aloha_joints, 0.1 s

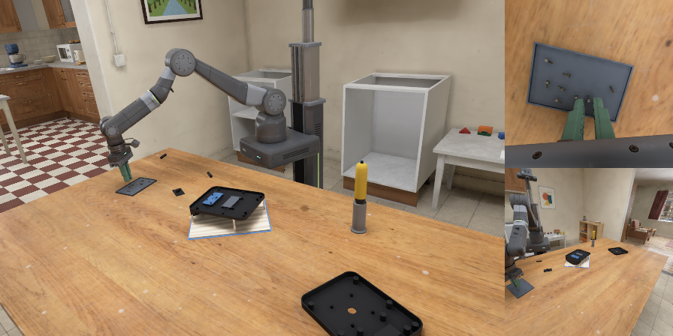R joints 5 67 50 3 68 -146, 710 -112 50, -8 6 -100, 64 77 0, 11. Torso joints 449. Base. Camera 930 1305 630, -46 -79 -40, -85 53 -8
[0.089, 1.168, 0.869, 0.050, 1.187, -2.556, 0.10, 0.449, 0.000, 0.000, 0.000]

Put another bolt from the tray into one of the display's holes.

[0.089, 1.171, 0.864, 0.050, 1.189, -2.556, 0.10, 0.449, 0.000, 0.000, 0.000]
